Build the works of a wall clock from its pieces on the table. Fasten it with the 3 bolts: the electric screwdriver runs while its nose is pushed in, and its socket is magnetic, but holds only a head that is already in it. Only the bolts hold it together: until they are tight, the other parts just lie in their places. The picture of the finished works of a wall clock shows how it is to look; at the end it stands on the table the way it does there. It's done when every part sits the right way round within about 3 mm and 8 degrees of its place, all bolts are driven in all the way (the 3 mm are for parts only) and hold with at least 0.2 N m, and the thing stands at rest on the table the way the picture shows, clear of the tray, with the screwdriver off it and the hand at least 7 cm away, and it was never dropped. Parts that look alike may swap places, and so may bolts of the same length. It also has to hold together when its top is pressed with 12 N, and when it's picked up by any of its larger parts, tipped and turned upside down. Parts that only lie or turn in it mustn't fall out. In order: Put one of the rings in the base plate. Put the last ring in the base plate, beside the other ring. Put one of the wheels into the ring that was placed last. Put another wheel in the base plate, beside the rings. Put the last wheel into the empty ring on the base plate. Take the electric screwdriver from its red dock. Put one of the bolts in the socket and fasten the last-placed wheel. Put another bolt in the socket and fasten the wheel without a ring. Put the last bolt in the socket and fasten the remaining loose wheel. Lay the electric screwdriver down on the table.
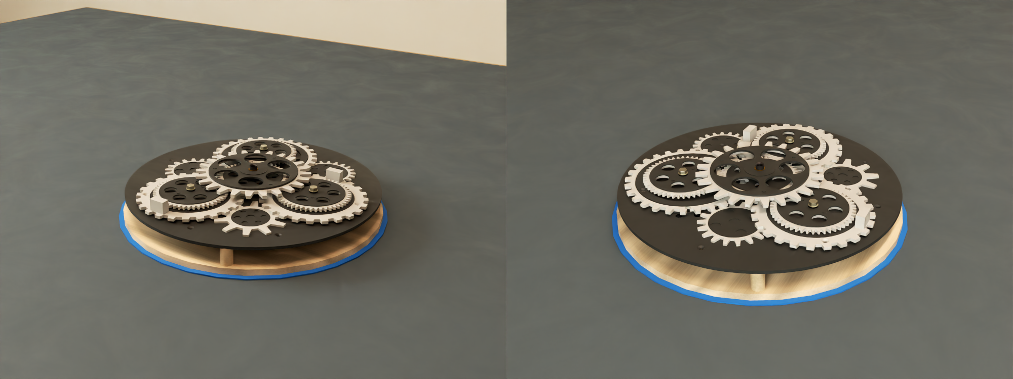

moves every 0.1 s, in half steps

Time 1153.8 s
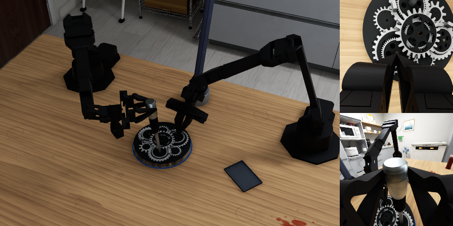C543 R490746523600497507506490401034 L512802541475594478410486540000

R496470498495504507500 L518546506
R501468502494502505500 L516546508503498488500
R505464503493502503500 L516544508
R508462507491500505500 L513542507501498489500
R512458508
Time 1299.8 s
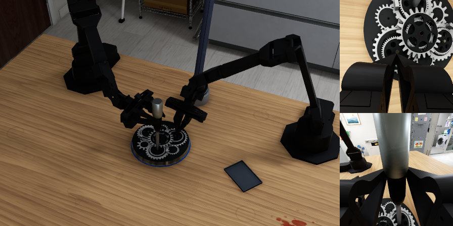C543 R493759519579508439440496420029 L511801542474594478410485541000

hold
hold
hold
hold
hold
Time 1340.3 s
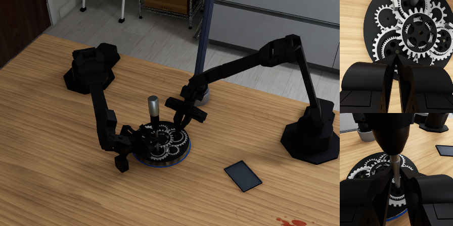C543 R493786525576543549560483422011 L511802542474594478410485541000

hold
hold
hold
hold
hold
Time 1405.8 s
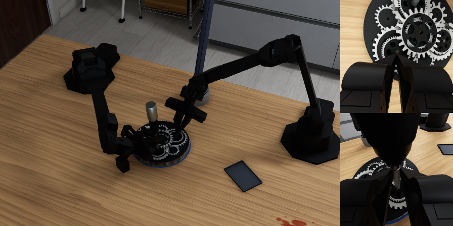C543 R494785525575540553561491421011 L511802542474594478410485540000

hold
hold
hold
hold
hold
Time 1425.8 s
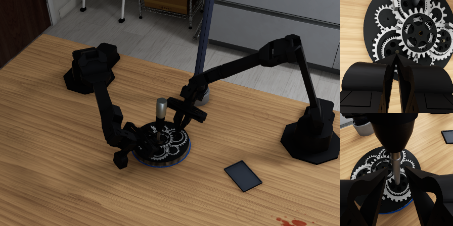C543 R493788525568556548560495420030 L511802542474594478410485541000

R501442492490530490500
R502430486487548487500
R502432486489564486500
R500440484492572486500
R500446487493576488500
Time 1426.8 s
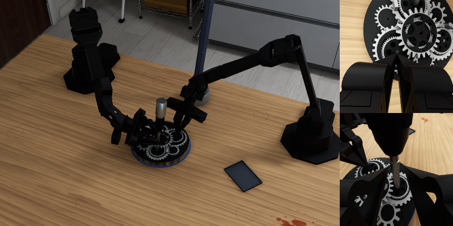C543 R493786522583551480481492402030 L511802542474594478410485541000

R489462496492578496500
R488464497493574498500
R487468500493562498500
R490470503496550498470
R494468505498532497500
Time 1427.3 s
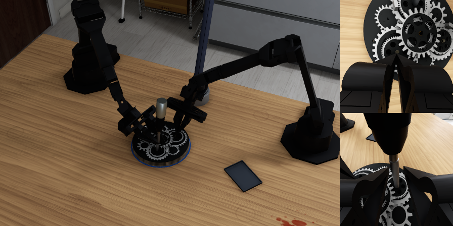C543 R491787521563552443438490422021 L511802542474594478410485541000

hold
R498460501
hold
hold
R503460498
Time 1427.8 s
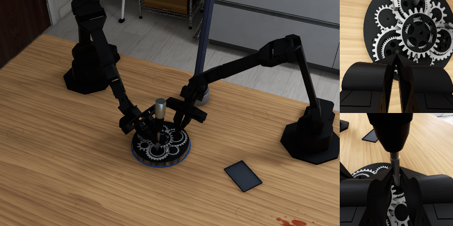C543 R490788522560553440434491425011 L511802542474594478410485541000

R505464493493498495500
R507468489493494495500
R510472487493482495500
R512478486493468495500
R514478489491450495500
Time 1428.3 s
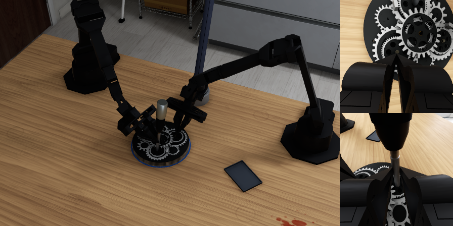C543 R491787521567552447442492419011 L511802542474594478410485541000

R514478492492440496500
R513478494490432497500
R513478497490430497500
R510478500490428497500
R509476498490430497500
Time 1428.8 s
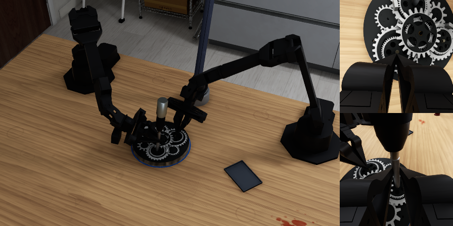C543 R493787522584550480483490402011 L511802542474594478410485541000

R506476501490430497500
R505476503489430499500
R505476503488428497500
R504474505489428496500
R505472506491428495500
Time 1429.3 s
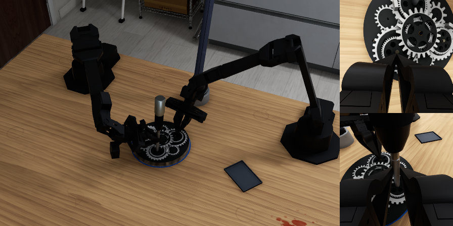C543 R493786524584550520530486406011 L511802542474594478410485541000

R506472508492432496500
R505472506492442496500
R505474506492454496500
R507474505495470497500
hold
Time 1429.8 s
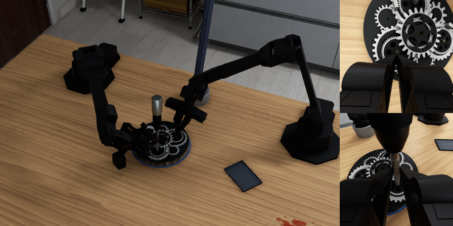C543 R492786525574551545559485420011 L511802542474594478410485541000

R510474503496492495500
hold
hold
hold
hold
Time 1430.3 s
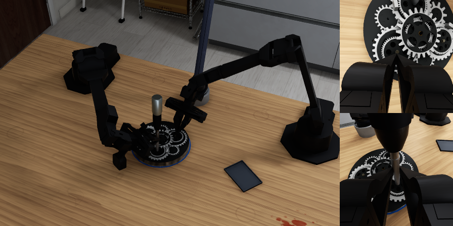C543 R492786525573551546560484421011 L511802542474594478410485541000

hold
hold
hold
hold
hold
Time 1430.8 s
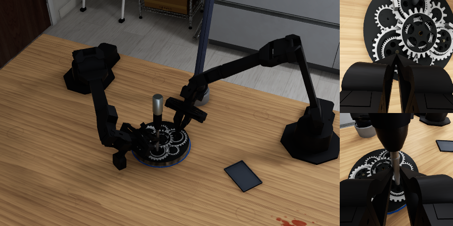C543 R492785525573550546560484421011 L511802542474594478410485541000

hold
hold
hold
hold
hold
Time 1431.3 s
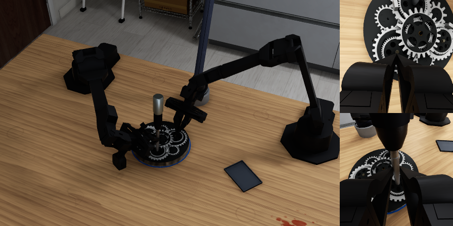C543 R492785525573550546560484421011 L511802542474594478410485541000

hold
hold
hold
hold
hold
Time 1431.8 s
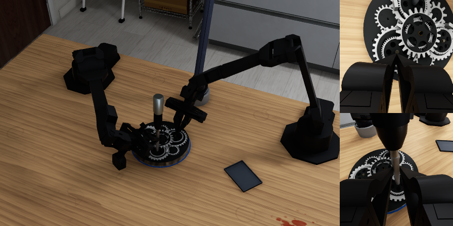C543 R492785525573550546560484421011 L511802542474594478410485541000

hold
hold
hold
hold
hold
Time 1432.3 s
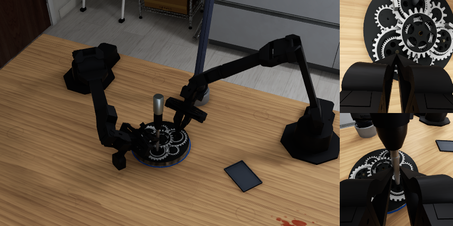C543 R492785525573550546560484421011 L511802542474594478410485541000

hold
hold
hold
hold
hold
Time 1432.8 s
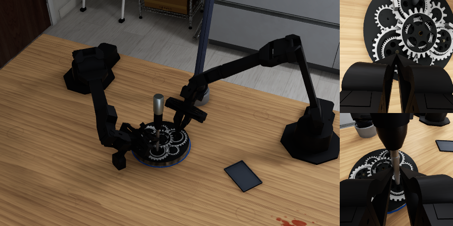C543 R492785524573550546560484421011 L511802542474594478410485541000

hold
hold
hold
hold
hold
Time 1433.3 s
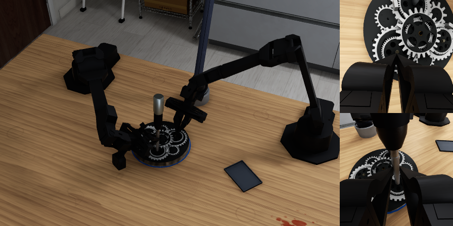C543 R492785524573550546560484421011 L511802542474594478410485541000

hold
hold
hold
hold
hold
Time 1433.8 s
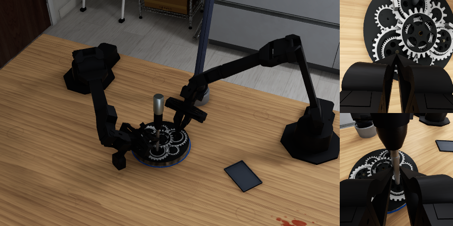C543 R492785524573550546560484421011 L511802542474594478410485541000

hold
hold
hold
hold
hold
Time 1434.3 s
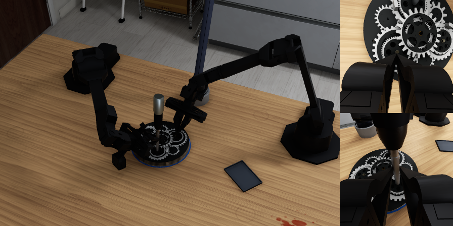C543 R492785524573550546560484421011 L511802542474594478410485541000

R514480504496498498519
R512488503494498499500
R511494501494500502500
hold
R503488498
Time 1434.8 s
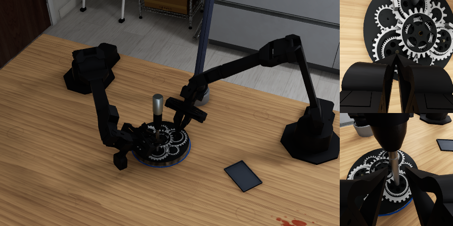C543 R493786525573552545560485421030 L511802542474594478410485541000

R502468499492506496500
R500450497491512495500
R501440494489530493500
R503428490487548490500
R501434489488564489500
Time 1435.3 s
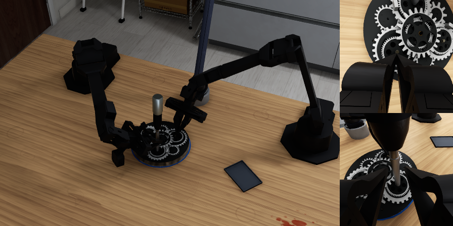C543 R493786525580550533546485413030 L511802542474594478410485541000

R501442489491574489500
R500450490491578489500
R497454490493580491500
R494458489493580491500
R494460492494580489500
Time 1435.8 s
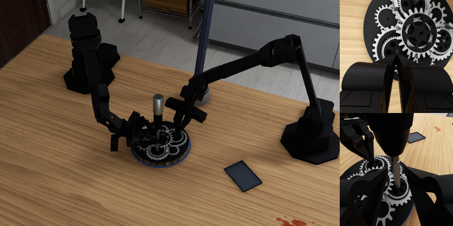C543 R493786523588547489496484401030 L511802542474594478410485541000

R492462493494580489500
R491462495495578491500
R490464497497574493500
R489466499498570491500
R488468502499560493500
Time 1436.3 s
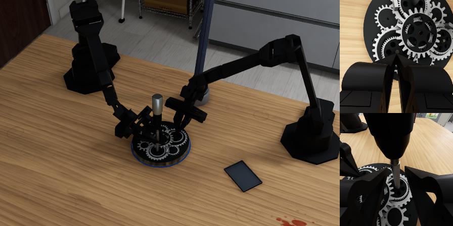C543 R491786522573544448448485416030 L511802542474594478410485541000

R490470503499548493470
R494468502499532496500
hold
R500462500496510495500
hold
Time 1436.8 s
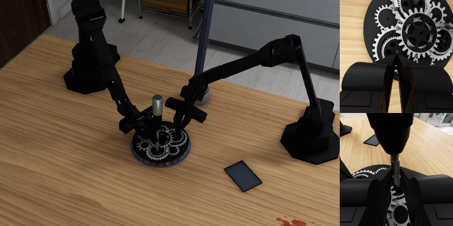C543 R490787522562546437434487426011 L511802542474594478410485541000

R503460500493502495500
hold
R503460498
R503462495492496493500
R507474492493488495500
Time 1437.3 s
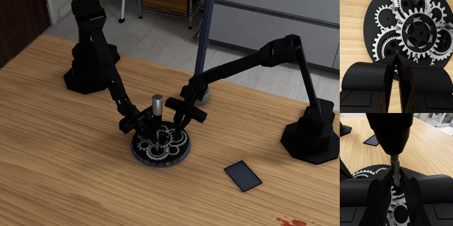C543 R490787522563546437434487426011 L511802542474594478410485541000

R510482490493478495500
R513482487493464495500
R514480489493452495500
R512480493492440496500
R512480496490434497500
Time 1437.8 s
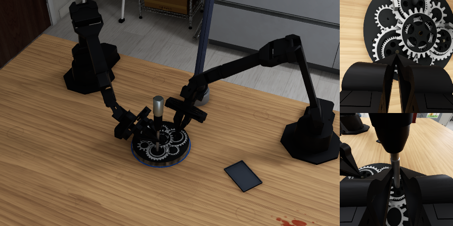C543 R491787522578543455456487411011 L511802542474594478410485541000

R510480497490430497500
R509480498490428497500
R507478499492428499500
R506478501492430499500
R503476500493430498500
